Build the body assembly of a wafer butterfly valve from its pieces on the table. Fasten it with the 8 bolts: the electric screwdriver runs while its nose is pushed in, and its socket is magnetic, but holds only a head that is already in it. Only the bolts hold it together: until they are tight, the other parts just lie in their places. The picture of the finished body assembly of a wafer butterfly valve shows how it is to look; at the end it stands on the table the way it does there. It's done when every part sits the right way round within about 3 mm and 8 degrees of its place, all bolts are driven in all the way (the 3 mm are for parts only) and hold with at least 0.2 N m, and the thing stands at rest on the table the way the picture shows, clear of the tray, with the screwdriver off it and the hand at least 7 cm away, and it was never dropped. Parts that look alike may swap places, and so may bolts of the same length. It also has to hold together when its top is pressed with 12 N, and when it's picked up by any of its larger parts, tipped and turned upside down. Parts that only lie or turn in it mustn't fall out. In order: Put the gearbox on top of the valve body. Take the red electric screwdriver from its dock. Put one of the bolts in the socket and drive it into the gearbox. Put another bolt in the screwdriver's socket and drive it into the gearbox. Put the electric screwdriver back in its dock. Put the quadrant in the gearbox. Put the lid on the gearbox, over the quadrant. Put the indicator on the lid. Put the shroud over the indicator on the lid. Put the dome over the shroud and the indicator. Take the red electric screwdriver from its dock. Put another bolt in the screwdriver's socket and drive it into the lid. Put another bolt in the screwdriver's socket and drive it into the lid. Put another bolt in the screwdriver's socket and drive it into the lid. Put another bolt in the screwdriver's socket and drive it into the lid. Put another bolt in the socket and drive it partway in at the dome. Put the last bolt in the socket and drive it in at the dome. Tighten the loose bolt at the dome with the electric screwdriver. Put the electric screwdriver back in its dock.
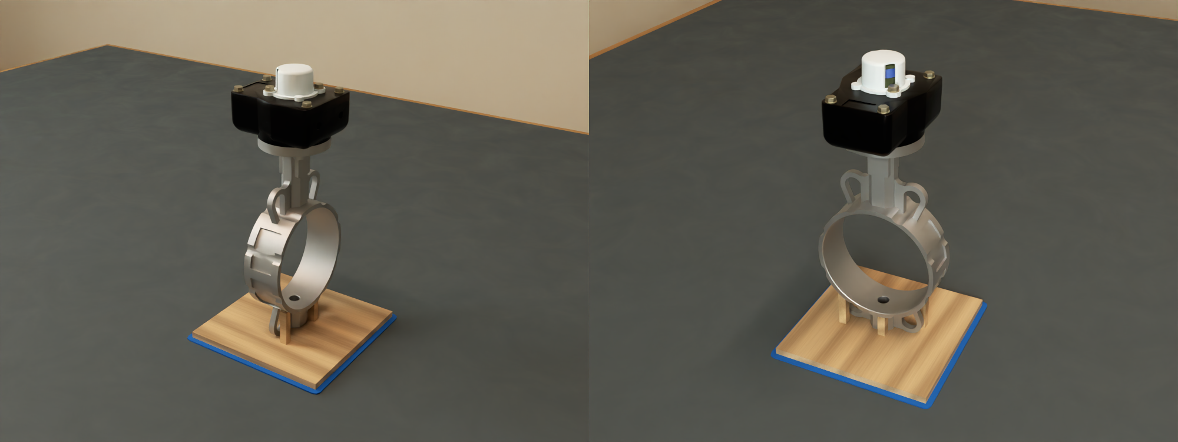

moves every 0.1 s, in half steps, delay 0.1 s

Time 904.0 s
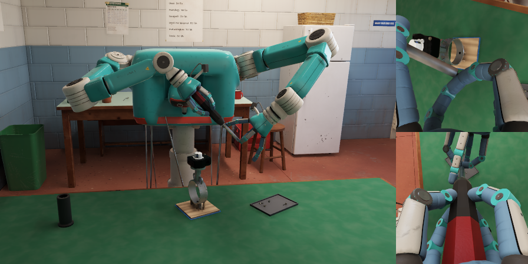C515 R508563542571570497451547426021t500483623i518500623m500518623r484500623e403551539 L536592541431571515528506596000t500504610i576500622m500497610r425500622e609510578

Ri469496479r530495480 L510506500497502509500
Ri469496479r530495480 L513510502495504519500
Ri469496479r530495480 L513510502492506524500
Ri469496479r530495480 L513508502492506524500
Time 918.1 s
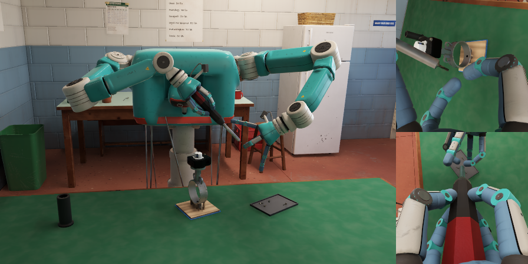C515 R508563542571570497451547426021t500483623i518500622m500517623r484500623e403551539 L540595541420557516530516594009t500511611i596500609m500489611r405500610e615521581

Ri469495479r530495480
Ri469495479r530495480
Ri469495478r530495480
R496490499501500506500i469495478r530495480 L509492503
R489484494501500518500i469495478r530495480 L529480503498502500500
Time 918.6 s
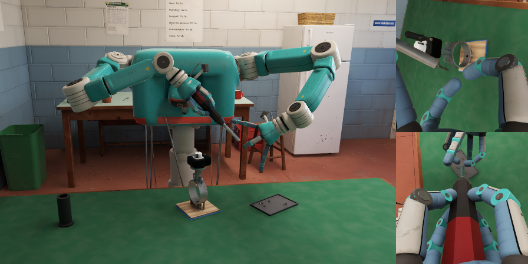C515 R508563542571571497451547427021t500483623i518500622m500517623r484500623e403551539 L540595541420557516530516594009t500511611i596500609m500489611r405500610e615521581

R482480489501500528500i469495479r530495480 L541480505494510501500t500503500m500496500
R478480488500500535500t500522487i469495479r530495480 L540494505488522500500
R475480486500500535500i469495479r530495480 L529510501484530499500m500497500
R475480486502500534500i469495478r530495480 L520518498483534497500
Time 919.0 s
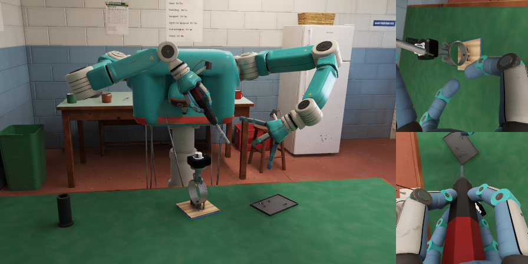C515 R504560539554584498442535427021t500483623i518500623m500517623r484500623e406542537 L548594541421558521540522589014t500514611i596500609m500486611r405500610e617520583

R478480488502500536500t500521488i469495479r530495480 L516518499481536497500
R480480489500500536500i469495479r530495480 L514518500481534497500
R480480489500500535500i469495478r530495480 L514520500481534497500
R479478487500500535500t500522487i469495478r530495480 L512522498481534497500
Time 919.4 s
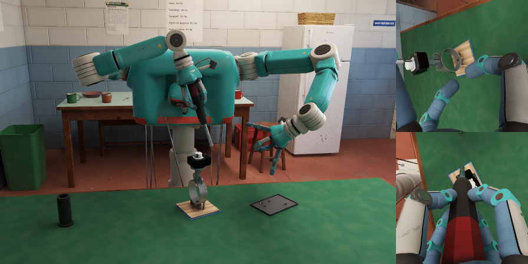C515 R498557535528596499434518427021t500483623i518500623m500517623r484500623e415528536 L552599541430564533564533570015t500514611i596500609m500486611r405500610e614524578

R479482485500500535500i469495479r530495480 L512520498482534499500
R479490487500500535500i469495479r530495480e532456507 L512520500482534499500
R482502491501500528500t500521488i469495479r530495480e522460508 L514520500481534497500
R489514496500502514500i469495479r530495480e509476505 L514518500481534497500
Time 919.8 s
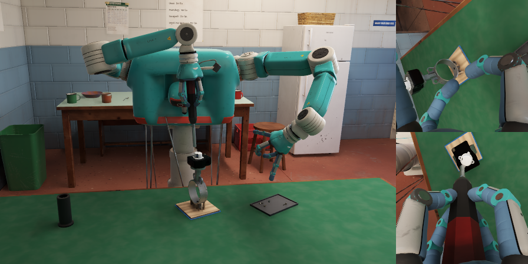C515 R493556532504600500432502427021t500483623i518500623m500517623r484500623e421519538 L555605540440570540579541546015t500514611i596500609m500486611r405500610e611526574

R496518499i469495479r530495480 L512520500481534497500
R500506500500500500500t500522487i469495478r530495480 L512522500481532497500
Ri469495479r530495480 L514524502481532497500
Rt500521487i469495478r530495480 L516520499481534497500
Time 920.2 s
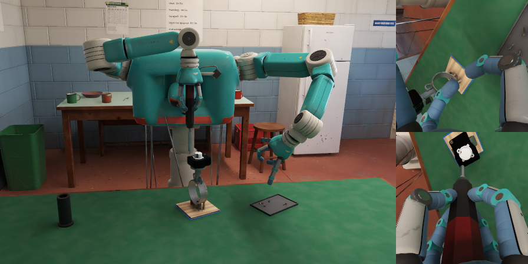C515 R493559532502600500431501428021t500483623i518500623m500517623r484500623e421519538 L558609540451575543587544523015t500514611i596500609m500486611r405500610e609528572

Rt500521488i469495479r530495480 L514518498481534497500
Ri469495479r530495480 L512520498482534499500
Rt500521487i469495479r530495480 L512520500482534499500
Ri469495479r530495480 L513520502481534497500
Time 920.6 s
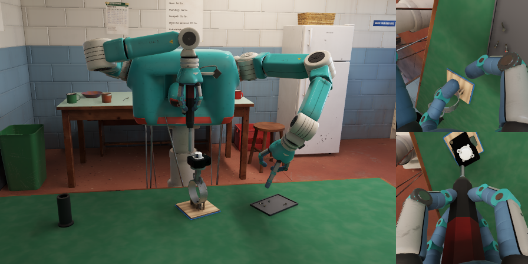C515 R493559532502600500431501427021t500483623i518500623m500517623r484500623e421519538 L561615539463582544590544494015t500514611i596500609m500486611r405500610e607529570

Ri469495479r530495480 L513520502481534497500
Ri469495478r530495479 L513520502481534497500
Rt500521488i469495479r530495480 L515522503481534497500
Ri469495479r530495480 L514522502481532497500
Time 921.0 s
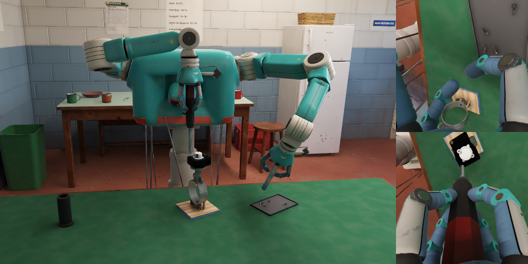C515 R493559532502600500431501427021t500483623i518500622m500517623r484500623e421519538 L564620539475588540585540466015t500514611i596500609m500486611r405500610e606530569

Ri469495479r530495480 L514520502481532497500
Ri469495479r530495480 L514518500482534499500
Ri469495478r530495479 L514518502482534499500e500494500
Ri469495478r530495479 L515520503481534497500
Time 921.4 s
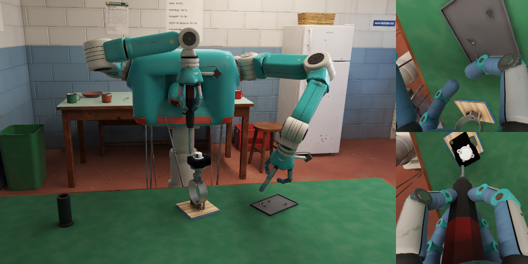C515 R493559532502600500431501427021t500483623i518500623m500517623r484500623e421519538 L568625538485593533574533441015t500514611i596500609m500486611r405500610e607530570

Ri469495478r530495479 L513520502481534497500
Ri469495479m500471480r530495480 L513522502481534497500
Ri469495478r530495480 L514520500481532497500
Rt500521487i469495479r530495480 L514520502482532499500
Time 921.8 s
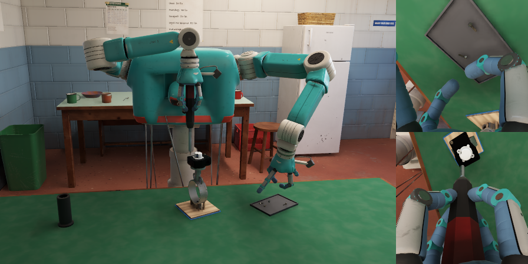C515 R493559532502600500431501427021t500483623i518500623m500517623r484500623e421519538 L571631538495598521554520418015t500514611i596500609m500486611r405500610e607530570

Ri469495479r530495480 L513520502482534499500
Ri469495478r530495479 L514520502481534497500
Ri469495479r530495480 L514524502481532497500
Rt500521488i469495479r530495480 L515530503482532499500
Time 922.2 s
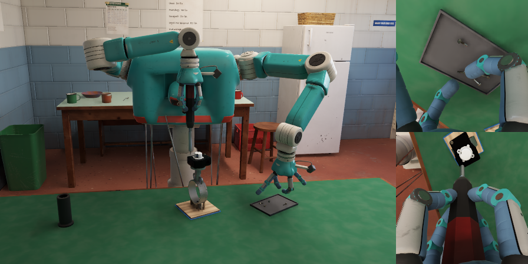C515 R493559532502600500431501427021t500483623i518500622m500517623r484500623e421519538 L574635538499600510535509407015t500514611i596500609m500486611r405500610e608530571

Ri469495479r530495480 L513536504486526498500
Ri469495479r530495480 L507540505492514499500
Ri469495479r530495480 L498532502
Ri469495479r530495480 L498514500
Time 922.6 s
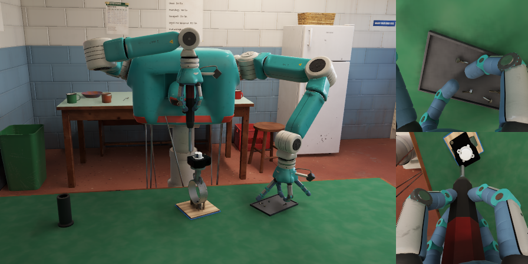C515 R493559532502600500431501427021t500483623i518500623m500517623r484500623e421519538 L576644538500600501520501402015t500514611i596500609m500486611r405500610e609535572

Rt500521487i469495478r530495479
Ri469495478r530495479 L500496502
Ri469495479r530495480
Ri469495479r530495480
Rt500521488i469495479r530495480
Ri469495479r530495480
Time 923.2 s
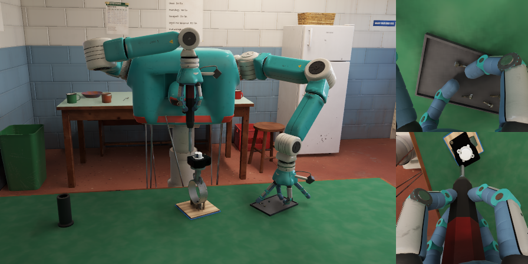C515 R493559532502600500431501427021t500483623i518500623m500517623r484500623e421519538 L576645538500600501520501402015t500514611i596500609m500486611r405500610e609536572

Ri469495479r530495480
Ri469495479r530495480
Ri469495479r530495480
Rt500521487i469495478r530495479
Ri469495478r530495479
Ri469495479r530495480
Ri469495479r530495480
Rt500521488i469495479r530495480
Ri469495479r530495480
Ri469495479r530495480
Ri469495479r530495480
Ri469495479r530495480
Ri469495478r530495479
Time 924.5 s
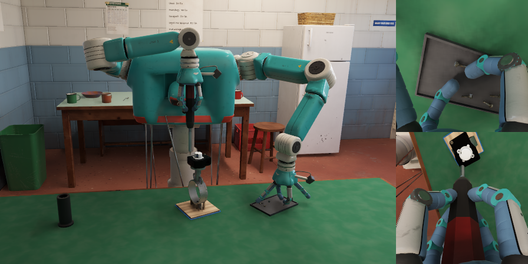C515 R493559532502600500431501427021t500483623i518500623m500517623r484500623e421519538 L576645538500600501520501402015t500514611i596500609m500486611r405500610e609536571

Rt500521487i469495478r530495479
Ri469495479r530495480
Ri469495479r530495480
Ri469495479r530495480
Rt500521488i469495479r530495480
Ri469495479r530495480
Ri469495479r530495480
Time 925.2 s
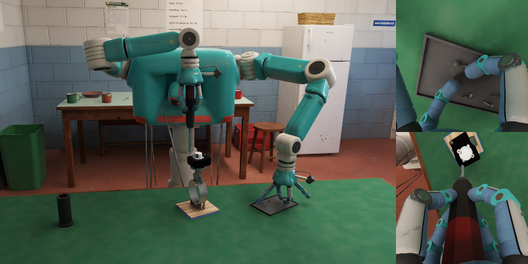C515 R493559532502600500431501427021t500483623i518500623m500517623r484500623e421519538 L576645538500600501520501402015t500514611i596500609m500486611r405500610e609536571

Ri469495479r530495480
Ri469495479r530495480
Ri469495478r530495479
Ri469495478r530495479
Ri469495479r530495480
Ri469495479r530495480
Ri469495479r530495480
Ri469495478r530495479
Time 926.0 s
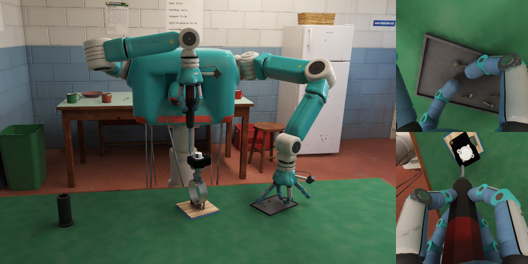C515 R493559532502600500431501427021t500483623i518500623m500517623r484500623e421519538 L576645538500600501520501402015t500514611i596500609m500486611r405500610e609536571

Ri469495478r530495479
Ri469495479r530495480
Ri469495479r530495480
Ri469495479r530495480
Ri469495479r530495480
Ri469495479r530495480
Ri469495479r530495480
Ri469495479r530495480
Ri469495479r530495480
Ri469495479r530495480
Ri469495479r530495480
Ri469495479r530495480
